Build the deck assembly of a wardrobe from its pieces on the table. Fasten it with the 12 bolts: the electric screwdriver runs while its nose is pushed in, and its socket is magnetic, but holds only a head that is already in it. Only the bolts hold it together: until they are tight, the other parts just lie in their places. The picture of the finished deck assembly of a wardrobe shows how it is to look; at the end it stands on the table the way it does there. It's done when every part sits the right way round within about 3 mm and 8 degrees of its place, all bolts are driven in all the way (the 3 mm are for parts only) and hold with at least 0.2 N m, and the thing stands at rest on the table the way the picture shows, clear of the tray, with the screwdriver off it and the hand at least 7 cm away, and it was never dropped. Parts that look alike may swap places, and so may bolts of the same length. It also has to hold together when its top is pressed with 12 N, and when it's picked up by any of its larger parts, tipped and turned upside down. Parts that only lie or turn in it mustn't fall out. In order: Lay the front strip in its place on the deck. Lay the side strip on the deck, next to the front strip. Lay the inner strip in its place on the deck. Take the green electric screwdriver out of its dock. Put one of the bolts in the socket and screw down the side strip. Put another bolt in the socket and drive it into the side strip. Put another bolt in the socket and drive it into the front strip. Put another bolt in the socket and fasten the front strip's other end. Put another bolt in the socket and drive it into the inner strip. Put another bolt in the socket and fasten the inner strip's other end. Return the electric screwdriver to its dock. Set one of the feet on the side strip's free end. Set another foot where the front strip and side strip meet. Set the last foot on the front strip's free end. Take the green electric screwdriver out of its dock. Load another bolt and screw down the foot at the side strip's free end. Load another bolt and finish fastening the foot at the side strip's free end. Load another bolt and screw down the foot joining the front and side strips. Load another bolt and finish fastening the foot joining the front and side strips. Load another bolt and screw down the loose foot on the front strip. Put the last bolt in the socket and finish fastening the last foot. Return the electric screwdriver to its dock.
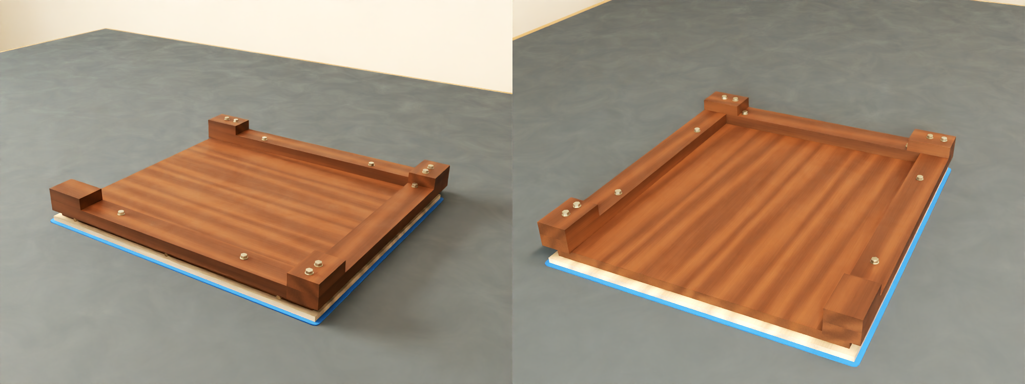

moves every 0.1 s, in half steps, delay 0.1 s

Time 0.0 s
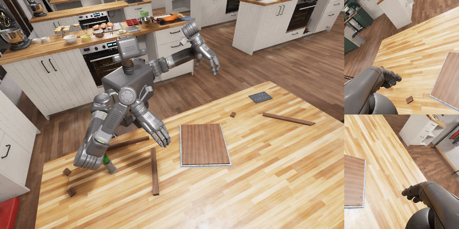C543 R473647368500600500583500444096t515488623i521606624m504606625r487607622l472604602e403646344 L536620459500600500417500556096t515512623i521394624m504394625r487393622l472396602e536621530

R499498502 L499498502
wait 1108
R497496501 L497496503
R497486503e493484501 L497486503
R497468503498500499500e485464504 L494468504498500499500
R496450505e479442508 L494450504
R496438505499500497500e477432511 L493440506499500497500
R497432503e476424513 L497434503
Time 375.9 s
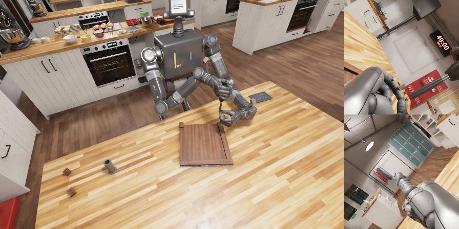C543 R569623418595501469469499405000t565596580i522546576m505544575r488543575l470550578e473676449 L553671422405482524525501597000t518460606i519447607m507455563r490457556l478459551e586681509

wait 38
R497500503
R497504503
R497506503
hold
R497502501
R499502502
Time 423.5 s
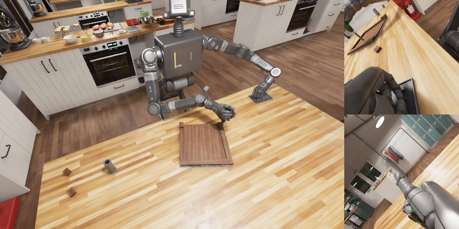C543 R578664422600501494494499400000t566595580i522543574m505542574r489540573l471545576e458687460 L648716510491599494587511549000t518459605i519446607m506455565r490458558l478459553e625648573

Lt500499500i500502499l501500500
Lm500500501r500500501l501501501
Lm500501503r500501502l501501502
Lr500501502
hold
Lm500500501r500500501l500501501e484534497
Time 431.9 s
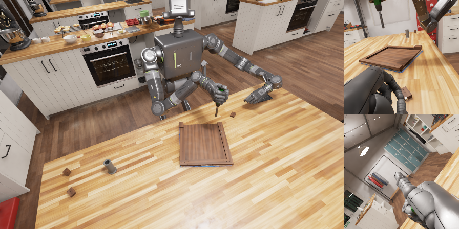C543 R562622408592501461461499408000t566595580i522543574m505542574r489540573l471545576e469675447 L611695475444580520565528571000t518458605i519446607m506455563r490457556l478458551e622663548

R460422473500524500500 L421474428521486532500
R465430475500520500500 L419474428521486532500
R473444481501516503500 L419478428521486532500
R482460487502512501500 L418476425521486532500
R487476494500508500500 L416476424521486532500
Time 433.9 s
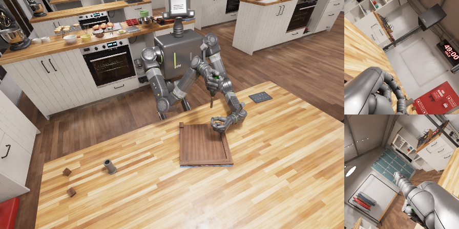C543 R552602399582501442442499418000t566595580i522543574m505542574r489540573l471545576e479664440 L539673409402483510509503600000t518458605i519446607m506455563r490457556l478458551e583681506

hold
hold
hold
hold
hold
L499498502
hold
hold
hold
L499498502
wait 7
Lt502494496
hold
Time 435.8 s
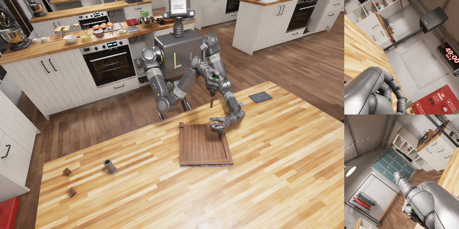C543 R552602399582501442442499418000t566595580i522543574m505542574r489540573l471545576e479664440 L537672408402481508507502600000t518458605i519446607m506455563r490457556l478458551e581681506

hold
hold
Li501505498
hold
hold
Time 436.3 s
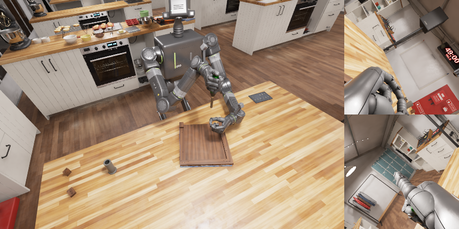C543 R552602399582501442442499418000t566595580i522543574m505542574r489540573l471545576e479664440 L537672408402481508507502600000t519458605i519446607m506455563r490457556l478458551e581681506

Lt500494496
hold
hold
hold
hold
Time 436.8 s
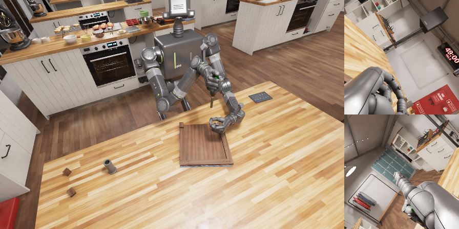C543 R552602399582501442442499418000t566595580i522543574m505542574r489540573l471545576e479664440 L537672408402481508507502600000t518458605i520446608m506455563r490457556l478458551e581681506

hold
hold
hold
hold
Li500505497
hold
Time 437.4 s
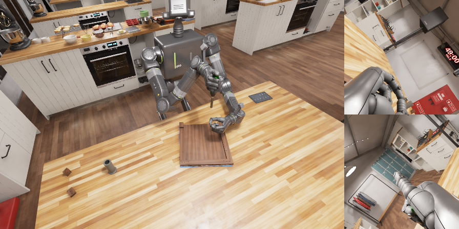C543 R552602399582501442442499418000t566595580i522543574m505542574r489540573l471545576e479664440 L537672408402481508507502600000t518458605i520446608m506455563r490457556l478458551e581681506

hold
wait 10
R499498502502502501500
R499500502502508501500
R497506501501514503500
R492516498499524502500
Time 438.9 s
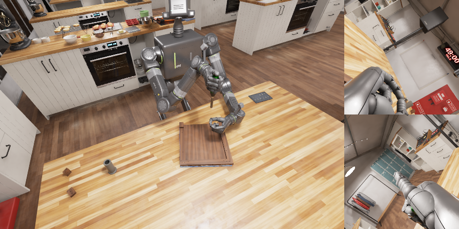C543 R552603399581501441441499419000t566595580i522543574m505542574r489540573l471545576e480664440 L537672408402481508507502600000t518458605i519446608m506456563r490457556l478458551e581681506

R488524497499530502500
R486530496499536502500e517504512
R487530494499538502500
R485532493500540500500
R485532493500540500500r500500497e521496507
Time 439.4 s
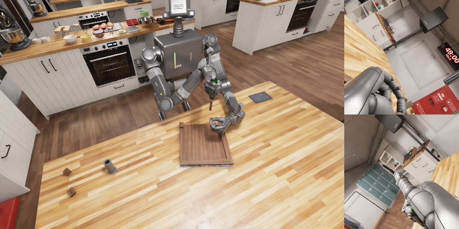C543 R549609397564501423423498436000t566595580i522543574m505542574r489540573l471545576e483665443 L537672408402481508507502600000t518458605i519446608m506456563r490457556l478458551e581681506

R485532493499540502500e515486496
R486528492497538501500e511476485
R486530492499536502500e509472484
R488532492500530500500e508478488
R491534496500522500500
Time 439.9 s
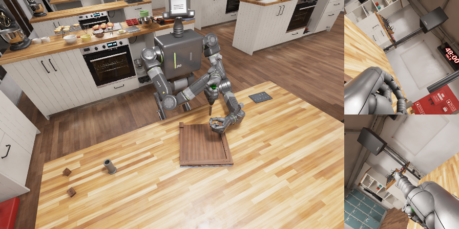C543 R545617395537499407407497463000t566595580i522543574m505542574r489540573l471545576e487662442 L537673408402481508507501600000t518458605i519446608m506456563r490457556l478458551e581681506

R495532497500514500500
R497524501502506501500
R497514501
hold
hold
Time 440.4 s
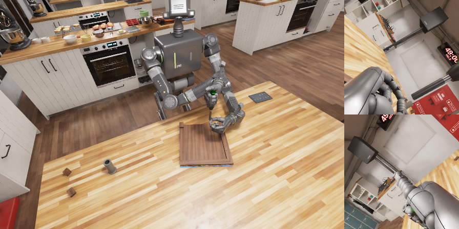C543 R543624394526499403403497474000t566595580i522543574m505542574r489540573l471545576e487662443 L537672408402481508507502600000t518458605i519446608m506456563r490457556l478458551e581681506

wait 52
Lt501495497
hold
hold
hold
hold
hold
hold
hold
hold
hold
hold
hold
hold
hold
hold
hold
hold
hold
hold
hold
R499498502
R501504498
R501506498
hold
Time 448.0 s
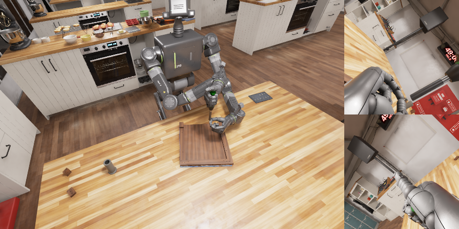C543 R543625393526499403404497474000t566595580i522543574m505542574r489540573l471545576e487662443 L537672408402481508507502600000t518458605i519446608m506456563r490457556l478458551e581681506

R499498502
R499498502
R499500502
R497502501
R497502501
R497502501
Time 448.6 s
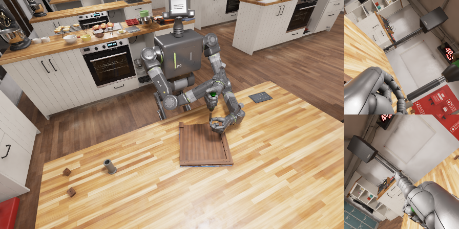C543 R544626393526499403404497474000t566595580i522543574m505542574r489540573l471545576e487663443 L537672408402481508507502600000t518458605i519446608m506456563r490457556l478458551e581681506

R499502502
R499502502
hold
hold
R497498501
hold
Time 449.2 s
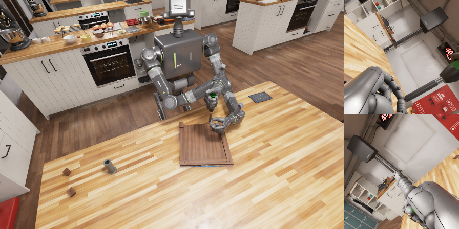C543 R544627393526499403404497474000t566595580i522543574m505542574r489540573l471545576e487664444 L537673408402481508507501600000t518459605i519446608m506456563r490457556l478458551e581681506

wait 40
Lt500495497
hold
hold
hold
hold
hold
R498496504
R498494504
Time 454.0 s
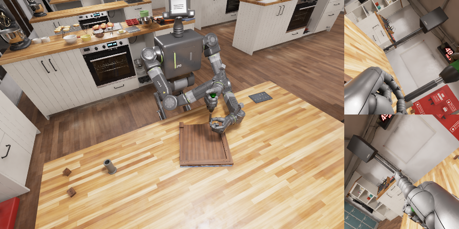C543 R543627393526500403404497474000t566595580i522543574m505542574r489540573l471545576e487664444 L537673408402481508507502600000t517459605i519446608m506456563r490457556l478458551e581681506

R499490502
R499486502 L499496502501500498500
R497484501 L499498502
R497486501r500500497
Re501492494
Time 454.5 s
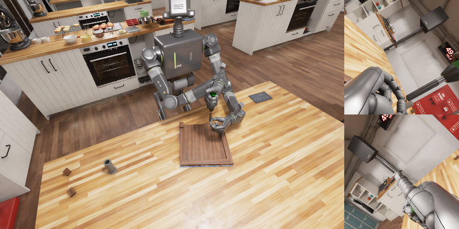C543 R543625393526499403404497474000t566595580i522543574m505542574r489540573l471545576e487663443 L537672408402482507507501600000t518459606i519446608m506456563r490457556l478458551e582681506

hold
hold
hold
hold
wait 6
Lt501494496
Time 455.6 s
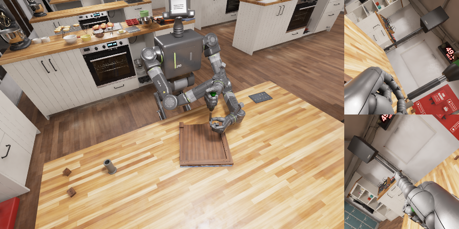C543 R543625393526499403404497474000t566595580i522543574m505542574r489539572l471545575e487662443 L537672408402482508507501600000t518459606i519446608m506456563r490457556l478458551e582681506

hold
Li501505497
hold
hold
hold
hold
hold
hold
Lt500494496
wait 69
Li501505498
hold
Li501504498
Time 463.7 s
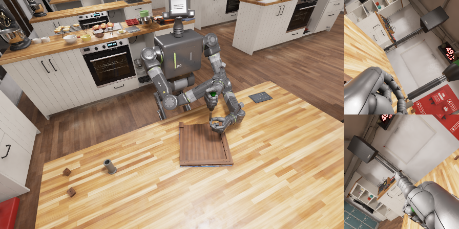C543 R543625393526499403404497474000t566595580i522543574m505542574r489539572l471545575e487662443 L537672408402482508507501600000t518459606i519446608m506456563r490457556l478458551e582681506

R499496502 Lt500497498i500502499
Re501492494 Lt500501500i500500499
Li499499500
Lt500502500i500498500
L497498501t500503500i499497500
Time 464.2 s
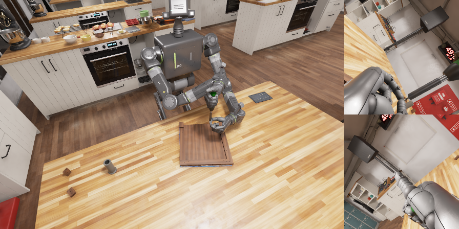C543 R544625393526499404404497474000t566595580i522543574m505542574r489539572l471545575e487661442 L537672408402482508507501600000t518460606i519445607m506456563r490457556l478458551e582681506

Lt500505500i499496500
Lt500506501i499494500m500500502r500502503l501502502
Lm500500506r500501503l500501503
Lt500504500m500499507r500502507l501502506
Lt500502500m500500506r500501504l500501503
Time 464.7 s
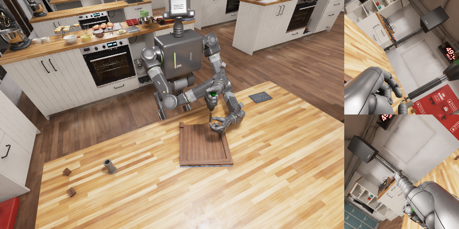C543 R544625393526499403404497474000t566595580i522543574m505542574r489539572l471545575e487661442 L537672408402482508507501600004t518466606i518439608m506456567r490458559l478459553e582681506

L501498503m500500503r500500502l501502503
L504498502m500500502r500500502l501501503
R498494504 L513500501m500500502
R499490502 L524504500m500500502l500500502
R502488501503498499500 L536510499503500495500r500500502
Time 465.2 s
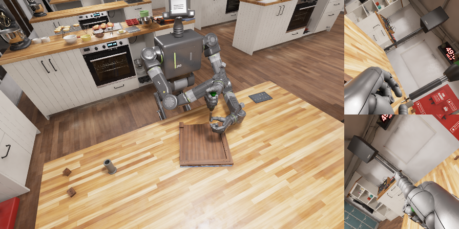C543 R544625393526499403404497474000t566595580i522543574m505542574r489539572l471545575e487661442 L539673408402482508508501600006t518468606i518438608m506456572r490459564l479461559e582681506

R507490499503492499500 L545514499508502488500m500500502
R518502495500482500500 L546516497514502478500
R529518489500472500500 L545518499520502472500m500501501r500501501
R539536483500464500500 L542518500522502466500
R544544481500460500500e461522498 L541518501523502464500
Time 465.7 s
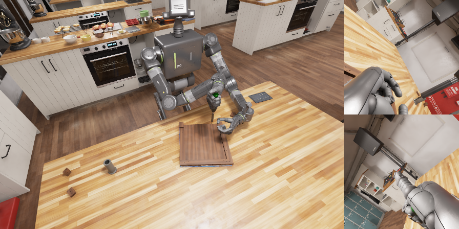C543 R549626391538499408408497462000t566595580i522543574m505542574r489539572l471545575e486662442 L549677407400495508508490599006t518468606i518438608m506456574r490459566l479461559e590677505

R547550480500458500500 L539518500523502464500
R549550479502456501500 L539518500523502464500
R549552479502456501500 L539520502523504464500
R549550480502456501500e457506489 L539522502524504463500
R547552480502456501500 L539522502526502463500
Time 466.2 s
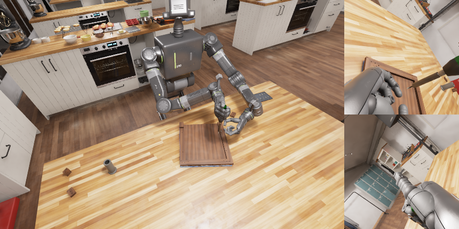C543 R562638386567499426426497433000t566595580i522543574m505542574r489539572l471545575e477667442 L559684407403523512504469595005t518468606i518438608m506457574r490460566l479461559e601668503

R546550477500456500500 L537524501526502463500
R546552477500456500500 L537524501523502464500
R541550477502460501500 L536522499523504464500
R534550483502468501500 L536522499523502464500
R523546489499478502500 L531520499522502466500
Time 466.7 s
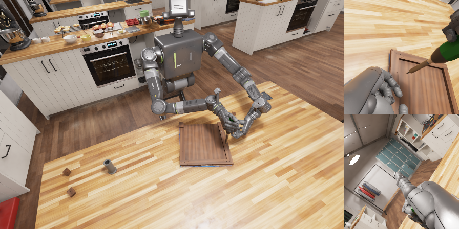C543 R574651382588499453453498412000t566595580i522543574m505542574r489539572l471545575e469667439 L569691407414546521494451587005t518468606i518438608m506457574r490460566l479461559e606657498

R511540496499486502500e494500499 L526516501517502473500
R500528500 L518508499511502481500
R497512501 L509504500508502488500
hold
L499498502501500498500
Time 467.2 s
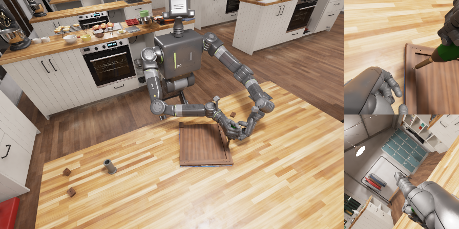C543 R576659381592499460460497408000t566595580i522543574m505542574r489539572l471545575e468668440 L574695407423558528486443581005t518468606i518438608m506457574r490460566l479461559e605651493

hold
hold
hold
hold
hold
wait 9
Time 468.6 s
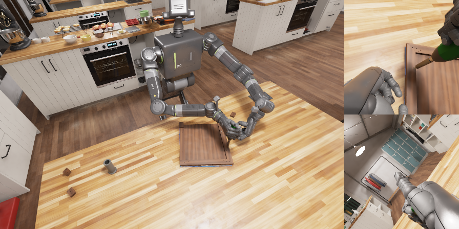C543 R577659381592499460460497408000t566595580i522543574m505542574r489539572l471545575e468668440 L575695407423558527486443581005t518468606i518438608m506457574r490460566l479461559e605651493

hold
hold
hold
hold
hold
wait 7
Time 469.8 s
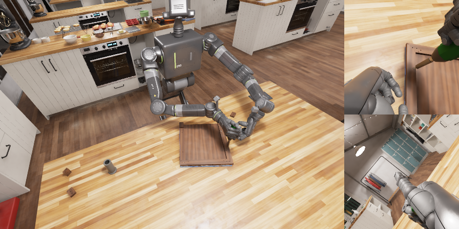C543 R577659381592499460460497408000t566595580i522543574m505542574r489539572l471545575e468668440 L574695407423558527486443581005t518468606i518438608m506457574r490460566l479461559e605650493

hold
hold
hold
hold
hold
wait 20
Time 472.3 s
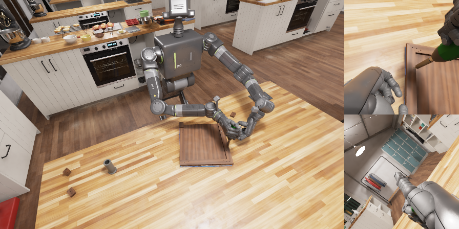C543 R577659381592499460460497408000t566595580i522543574m505542574r489539572l471545575e468668440 L574695407423558527486443581005t518468606i518438608m506457574r490460566l479461559e605650493

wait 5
R496498500r500500497
R495498497
R493500497
R496500500
R497502501
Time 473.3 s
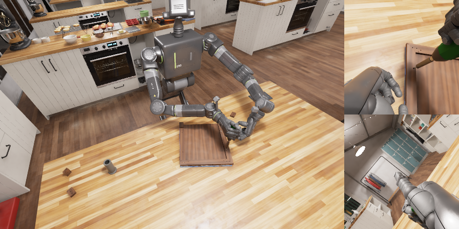C543 R576659380592499460460497408000t566595580i522543574m505542574r489539572l471545575e467668440 L574695407423558527486443581005t518468606i518438608m506457574r490460566l479461559e605650493

R499502502
R499504502
R498504504
R498504504
R497502501
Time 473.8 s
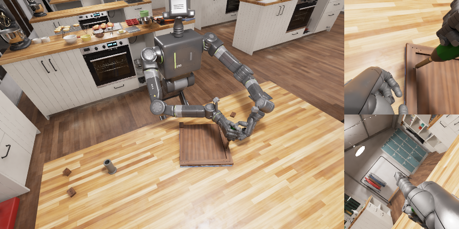C543 R576661380592499460460497408000t566595580i522543574m505542574r489539572l471545575e467669440 L575695407423558527486443581005t518468606i518438608m506457574r490460566l479461559e605650493

R497504501
R497504501
R499506502
R499506502
R497508501
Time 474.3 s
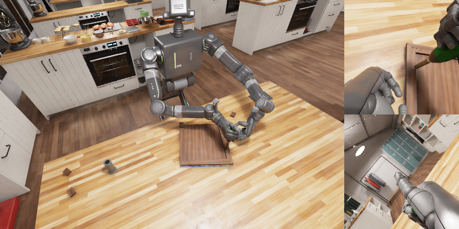C543 R576662380592499460460497408000t566595580i522543574m505542574r489539572l471545575e467669441 L574695407423558527486443581005t518468606i518438608m506457574r490460566l479461559e605650493

R497508501
R497508501
R499508502
R497496501
hold
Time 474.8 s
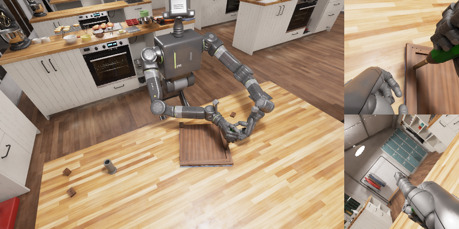C543 R576664380592499460460497408000t566595580i522543574m505542574r489539572l471545575e468670441 L574694407423558527486443581005t518468606i518438608m506457574r490460566l479461559e605650493

hold
hold
R498496504
hold
hold
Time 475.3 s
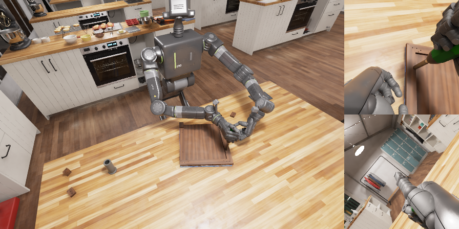C543 R576664380592499460460498408000t566595580i522543574m505542574r489539572l471545575e468670441 L574695407423558527486443581005t518468606i518438608m506457574r490460566l479461559e605650493

hold
hold
hold
hold
hold
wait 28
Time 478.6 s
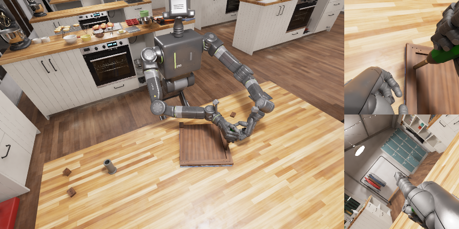C543 R576664380592499460460497408000t566595580i522543574m505542574r489539572l471545575e468670441 L574695407423558527486443581005t518468606i518438608m506457574r490460566l479461559e605650493

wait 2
R497498501 L502496505498498499500
R499502502 L513496515495496497500t500497499i500503499m500500499r500500499l500499500
R499504502 L530496531490492493500t500494498i501505498m500500497r500500497l500499498
R499506502 L550494549482486487500t500493497i501507497l501500497
L567492564476480485500t501494498m500500497r500500497l501499497
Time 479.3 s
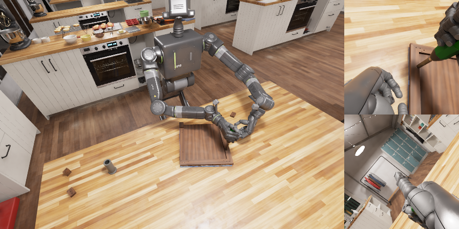C543 R576664380592499460460497408000t566595580i522543574m505542574r489539572l471545575e468670441 L578694410424562522481447583000t518464605i518441607m506457572r490460564l479461558e608652497

R497506501 L579490573473478483500t500503502i500498502m500500502r500500502l500500502
R497506501 L581488577471476482500i499496503r500500502
L579488578471476482500m500500502l500500502
R496506500 L579488576469476481500m500499502r500500502l500500501e545482633
L582488575469478481500
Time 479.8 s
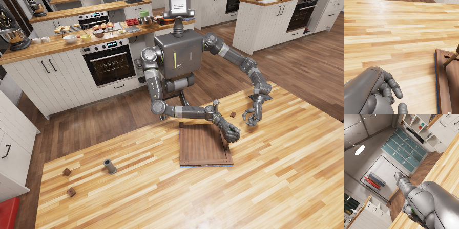C543 R576665380592500461461497408000t566595580i522543574m505542574r489539572l471545575e468670441 L597693427433574492458472586002t518465606i518440608m507457573r490460565l479461559e624654527

R496506500r500500496 L584488576469478481500
Rm500501496 L584488576471476482500
L579490576471476482500
R496508500 L579490576471476482500
L576492574473476481500
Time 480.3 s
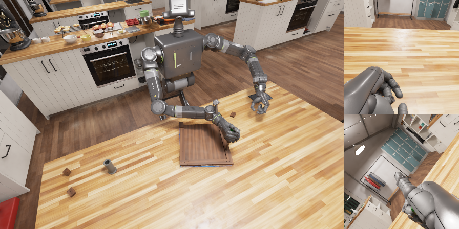C543 R576665380592500461461497408000t566595580i522543574m505542573r489539572l471545575e468670441 L619691444450577461440501580003t518466607i518440608m507456574r491460566l479461559e630646557

L571494570477476483500
L561500568484476486500
L548506564498472490500e484486559
R496508500 L537510563510468493500
L525512560517464497500
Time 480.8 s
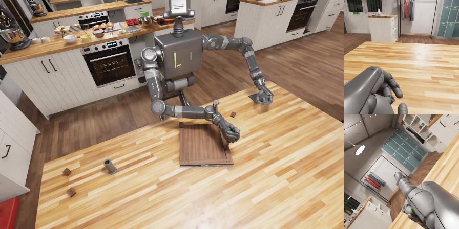C543 R576665380592500461461497408000t566595580i522543574m505542573r489539572l471545575e468670441 L635691459469576443426518564003t518466607i518440608m507456574r491460566l479461559e628638576

L522514558521462498500
R496508500 L522516558522462499500
L521514560524462500500
L523514561524462500500
L522514563524462500500e502478505
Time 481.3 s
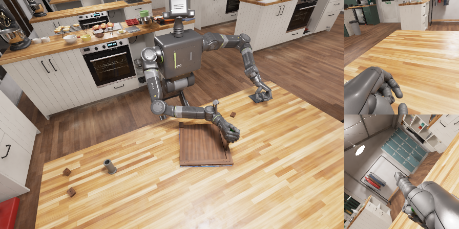C543 R576665380592499461461497408000t566595580i522543574m505542573r489539572l471545575e468670441 L641694474486585450410510542003t518466607i518440608m507456574r491460566l479461559e626634583

L522516563526462501500
R496508498 L518516561526464501500
R496508498 L521516560526464501500
L523516561525462498500
R496508500 L523514559525462498500
